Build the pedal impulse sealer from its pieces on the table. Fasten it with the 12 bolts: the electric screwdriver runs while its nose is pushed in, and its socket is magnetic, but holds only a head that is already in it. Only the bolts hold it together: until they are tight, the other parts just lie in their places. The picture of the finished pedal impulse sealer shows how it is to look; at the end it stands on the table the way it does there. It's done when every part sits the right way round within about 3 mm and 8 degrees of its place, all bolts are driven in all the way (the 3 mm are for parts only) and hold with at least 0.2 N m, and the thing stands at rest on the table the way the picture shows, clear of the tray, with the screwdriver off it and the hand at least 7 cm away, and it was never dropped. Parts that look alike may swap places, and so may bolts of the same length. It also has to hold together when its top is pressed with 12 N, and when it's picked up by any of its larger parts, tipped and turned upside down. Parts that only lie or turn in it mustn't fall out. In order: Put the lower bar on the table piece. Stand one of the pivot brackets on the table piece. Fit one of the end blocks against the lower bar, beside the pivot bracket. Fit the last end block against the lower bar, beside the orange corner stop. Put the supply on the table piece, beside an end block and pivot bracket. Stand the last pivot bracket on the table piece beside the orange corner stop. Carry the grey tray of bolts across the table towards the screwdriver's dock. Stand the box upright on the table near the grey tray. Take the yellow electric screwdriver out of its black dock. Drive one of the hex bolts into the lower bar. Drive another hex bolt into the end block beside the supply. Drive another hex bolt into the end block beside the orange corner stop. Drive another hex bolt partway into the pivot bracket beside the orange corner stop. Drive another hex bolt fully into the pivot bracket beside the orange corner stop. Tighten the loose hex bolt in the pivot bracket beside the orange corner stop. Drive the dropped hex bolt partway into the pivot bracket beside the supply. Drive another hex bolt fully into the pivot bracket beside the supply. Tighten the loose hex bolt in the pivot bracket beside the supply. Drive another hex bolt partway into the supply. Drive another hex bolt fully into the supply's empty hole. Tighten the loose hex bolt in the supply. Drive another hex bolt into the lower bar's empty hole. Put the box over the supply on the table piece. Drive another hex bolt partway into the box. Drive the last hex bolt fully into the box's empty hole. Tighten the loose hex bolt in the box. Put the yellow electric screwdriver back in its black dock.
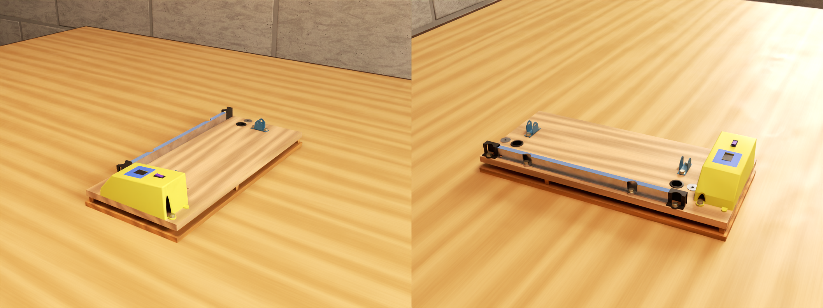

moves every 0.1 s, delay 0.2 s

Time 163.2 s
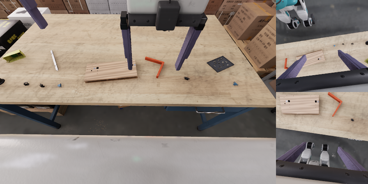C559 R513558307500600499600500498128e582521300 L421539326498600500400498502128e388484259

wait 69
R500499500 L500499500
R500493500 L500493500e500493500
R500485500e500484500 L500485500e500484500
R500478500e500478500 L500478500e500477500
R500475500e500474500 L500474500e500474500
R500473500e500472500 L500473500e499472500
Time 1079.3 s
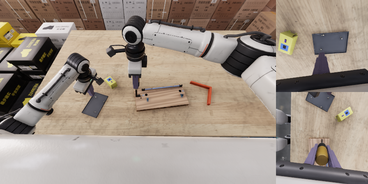C559 R499610329501600500502500600034e569546302 L433640331482598502474498403000e404589266

hold
hold
hold
hold
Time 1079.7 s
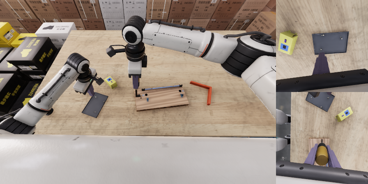C559 R499610329501600500502500600034e569546302 L433640331482598502474498403000e404589266

hold
hold
hold
hold
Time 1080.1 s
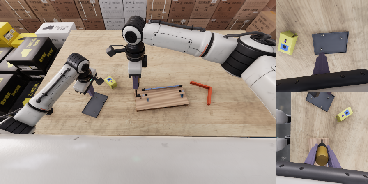C559 R499610329501600500502500600034e569546302 L433640331482598502474498403000e404589266

hold
hold
hold
hold
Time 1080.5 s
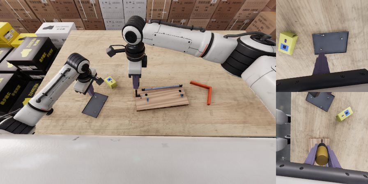C559 R499610329501600500502500600034e569546302 L433640331482598502474498403000e404589266

hold
hold
hold
hold
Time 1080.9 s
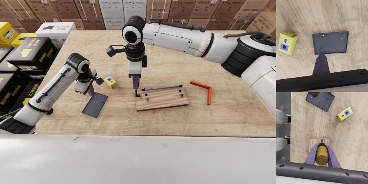C559 R499610329501600500502500600034e569546302 L433640331482598502474498403000e404589266

hold
hold
hold
hold
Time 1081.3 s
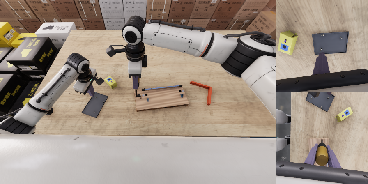C559 R499610329501600500502500600034e569546302 L433640331482598502474498403000e404589266

hold
hold
hold
hold
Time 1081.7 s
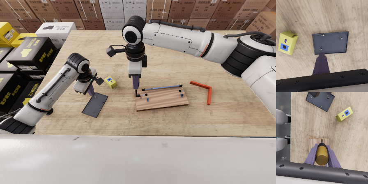C559 R499610329501600500502500600034e569546302 L433640331482598502474498403000e404589266

hold
hold
hold
hold
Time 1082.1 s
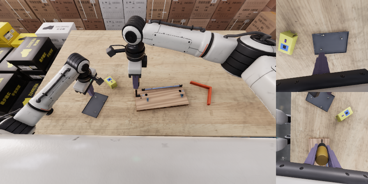C559 R499610329501600500502500600034e569546302 L433640331482598502474498403000e404589266

hold
hold
hold
hold
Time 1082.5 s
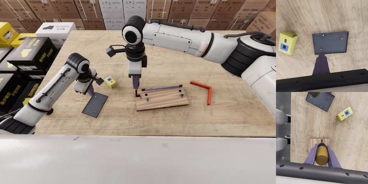C559 R499610329501600500502500600034e569546302 L433640331482598502474498403000e404589266

hold
hold
L501500499500500499500
L508501496499499496500
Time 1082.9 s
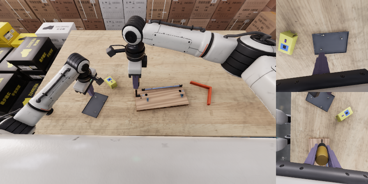C559 R499610329501600500502500600034e569546302 L433640331482598502474498403000e404589266

L516502493498499493500e500502497
L523503489498499489500
L528503487497498487500
L530503486497498486500
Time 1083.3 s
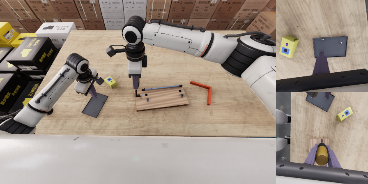C559 R499610329501600500502500600034e569546302 L437641329490600500475498403000e404590265

L530504486497498486500
L524506489497498489500
L517507493498499492500
L509508496499499495500
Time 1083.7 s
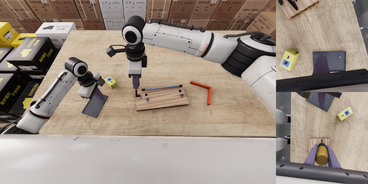C559 R499610329501600500502500600034e569546302 L450643322511599496478498403000e406594261

L502509498
L499506499
L497502501
L494500502
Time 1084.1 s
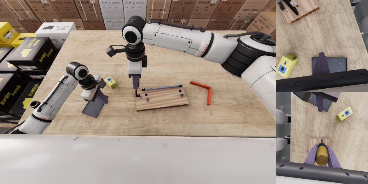C559 R499610329501600500502500600034e569546302 L453646321517598495479498402000e407596258

L491500502
L490500502
L490500502
L490500502
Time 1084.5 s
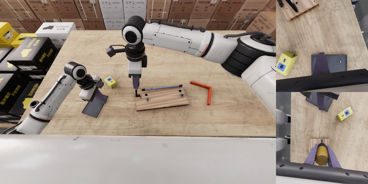C559 R499610329501600500502500600034e569546302 L450646321517598495479498402000e406595258

L491498502
L495493501
L499488500
L501487500
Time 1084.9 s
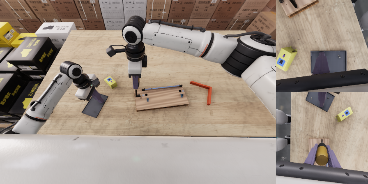C559 R499610329501600500502500600034e569546302 L446646322517598495479498402000e404594257

L502489500
L501494500
hold
L500500500
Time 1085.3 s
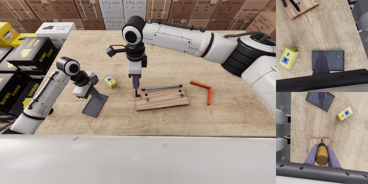C559 R499610329501600500502500600034e569546302 L447641322517598495479499402000e403593259

hold
hold
hold
hold
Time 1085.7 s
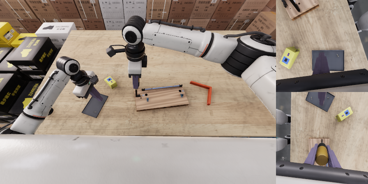C559 R499610329501600500502500600034e569546302 L447640322517598495479498402000e403593259

hold
hold
hold
hold
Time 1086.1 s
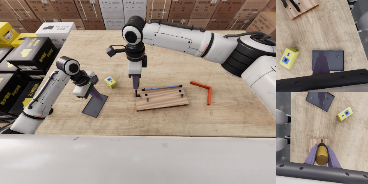C559 R499610329501600500502500600034e569546302 L447641322517598495479498402000e403593259

hold
hold
hold
hold
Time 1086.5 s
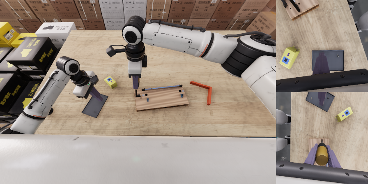C559 R499610329501600500502500600034e569546302 L447641322517598495479498402000e403593259

hold
hold
hold
hold
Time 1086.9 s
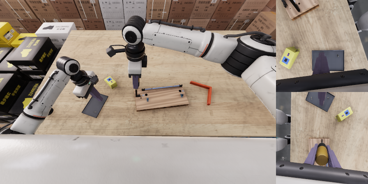C559 R499610329501600500502500600034e569546302 L447641322517598495479498402000e403593259

hold
hold
hold
hold
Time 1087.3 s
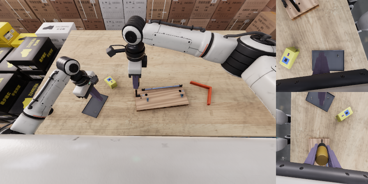C559 R499610329501600500502500600034e569546302 L447641322517598495479498402000e403593259

hold
hold
hold
hold
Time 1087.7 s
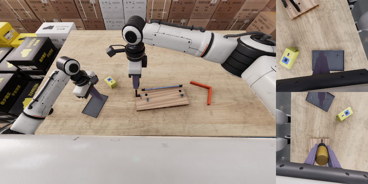C559 R499610329501600500502500600034e569546302 L447641322517598495479498402000e403593259

hold
hold
hold
hold
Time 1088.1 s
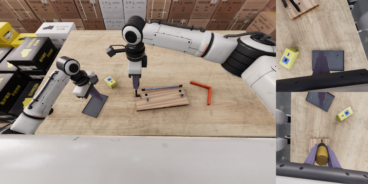C559 R499610329501600500502500600034e569546302 L447641322517598495479498402000e403593259

hold
hold
hold
hold
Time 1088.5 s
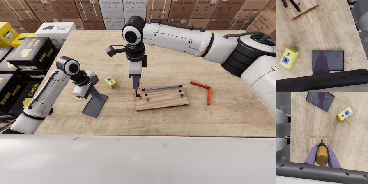C559 R499610329501600500502500600034e569546302 L447641322517598495479498402000e403593259

hold
hold
hold
hold
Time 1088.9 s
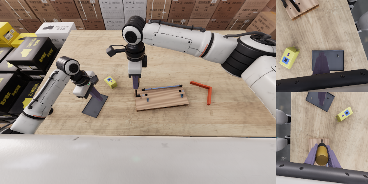C559 R499610329501600500502500600034e569546302 L447641322517598495479498402000e403593259

hold
hold
hold
hold
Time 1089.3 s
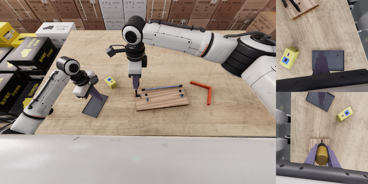C559 R499610329501600500502500600034e569546302 L447641322517598495479498402000e403593259

hold
hold
hold
hold
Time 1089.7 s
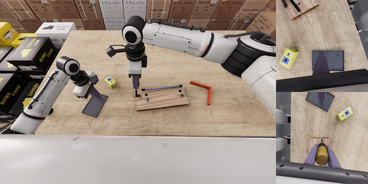C559 R499610329501600500502500600034e569546302 L447641322517598495479498402000e403593259

hold
hold
hold
hold
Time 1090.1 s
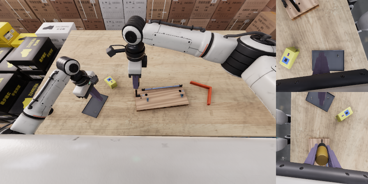C559 R499610329501600500502500600034e569546302 L447641322517598495479498402000e403593259

hold
hold
hold
hold
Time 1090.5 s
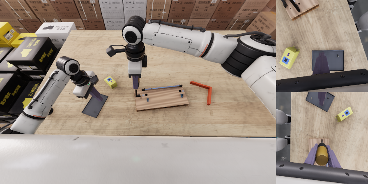C559 R499610329501600500502500600034e569546302 L447641322517598495479498402000e403593259

hold
L500499500500501501508
L498493502502503503500
L494487505504506507510e491490508
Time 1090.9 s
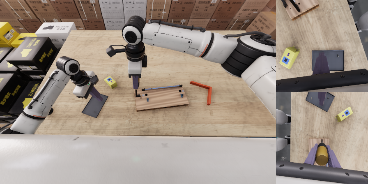C559 R499610329501600500502500600034e569546302 L447641322517598495479498402000e403593259

L488484509508511513500
L482485513510515519500
L478494515511518523500
L477505517511519524500
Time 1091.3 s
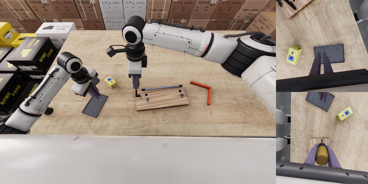C559 R499610329501600500502500600034e569546302 L443635325501600503466503406010e401590262

L481515514508516521500
L486521510505511516500
L493519506503507509500
L497513502501503504500
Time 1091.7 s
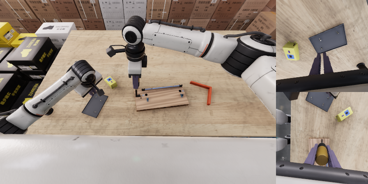C559 R499610329501600500502500600034e569546302 L434638332471594520443500418010e399587265

L499506500501501501500
hold
hold
hold
